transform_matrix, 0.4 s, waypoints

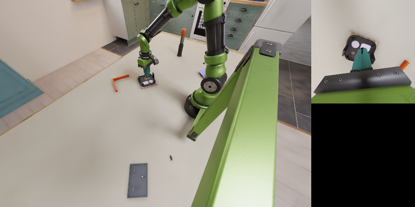R 379 3 850, -1 0 -100, 6 100 0, 3. Camera 21 439 1297, 33 -49 -81, -83 -56 0
matrix: -0.998 0.062 -0.007 0.379 0.062 0.998 0.002 0.003 0.007 0.002 -1.000 0.850; gripper: 0.003

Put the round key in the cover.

matrix: -0.998 0.063 -0.003 0.412 0.063 0.998 -0.003 -0.046 0.003 -0.003 -1.000 0.831; gripper: 0.000
